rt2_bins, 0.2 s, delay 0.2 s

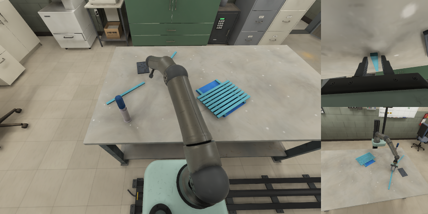R 849 119 17, 62 -33 -71, 48 88 0, 34. Base. Camera 5 149 671, 57 -1 -82, -2 -100 0

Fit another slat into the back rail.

0 128 128 128 128 128 128 254 128 128 128
